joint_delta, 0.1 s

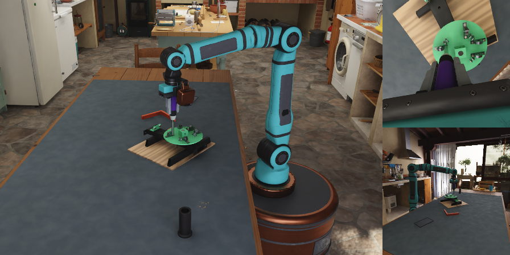R joints -28 -3 103 0 81 -102, 556 264 206, 0 0 -100, -77 -64 -1, 29. Base. Camera 379 1782 846, 6 -90 -43, -100 -7 1

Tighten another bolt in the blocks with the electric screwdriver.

R500501504501496500471
